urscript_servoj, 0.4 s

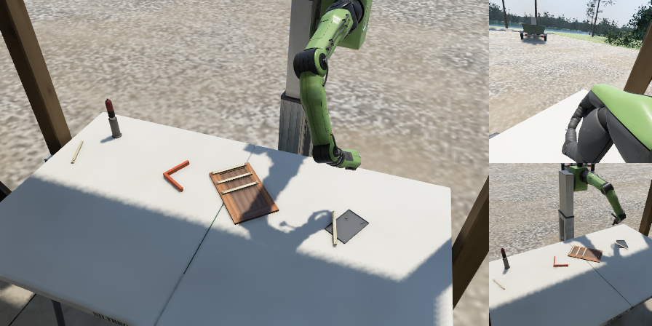R joints -63 89 73 60 73, 235 -468 198, -19 43 -88, 82 57 10, 0, tips 18 39 106, 19 52 108, 7 44 68, -10 41 61. Torso joints 834. Base. Camera 442 -1661 1197, -35 67 -65, 89 46 -1
servoj([-1.1014, 1.5503, 1.2696, 1.0556, 1.2719])
rq_move(255)
set_thumb([0.018, 0.039, 0.106])
set_index([0.019, 0.052, 0.108])
set_middle([0.007, 0.044, 0.068])
set_ring([-0.010, 0.041, 0.061])
set_torso([0.834])
set_base([0.000, 0.000, 0.0000])

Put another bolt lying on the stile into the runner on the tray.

servoj([-1.1036, 1.5519, 1.2694, 1.0569, 1.2679])
set_thumb([0.018, 0.042, 0.104])
set_index([0.019, 0.050, 0.107])
set_ring([-0.010, 0.041, 0.062])
set_base([0.000, 0.000, 0.0758])
